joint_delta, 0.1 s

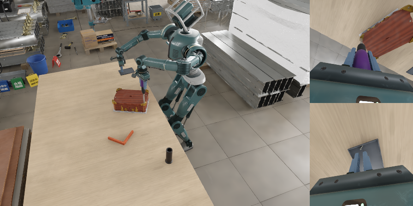R joints 59 59 -76 77 -103 74 21, 486 -413 32, 1 0 -100, -6 -100 0, 11. L joints 116 48 -114 107 -74 82 -108, 443 220 259, 0 0 -100, 31 -95 0, 34. Torso joints 399. Base. Camera 767 1464 1185, -24 -72 -65, -95 33 -2

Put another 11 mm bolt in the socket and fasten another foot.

R500500500499500500500500 L496499499500497497501466 B500500500
